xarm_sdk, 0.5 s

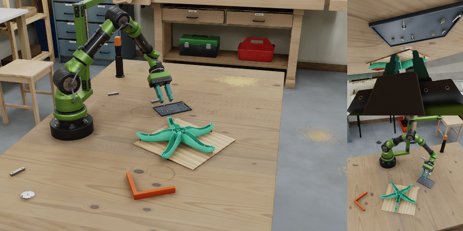R 318 270 59, 45 -55 -71, 78 63 0, 32. Camera 788 -1380 809, -23 87 -44, 97 25 -1
arm.set_servo_cartesian([317.6, 269.6, 58.9, 179.8, 45.2, 129.0])
arm.set_gripper_position(291)

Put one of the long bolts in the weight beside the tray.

arm.set_servo_cartesian([321.6, 264.7, 58.9, 179.8, 44.9, 128.4])
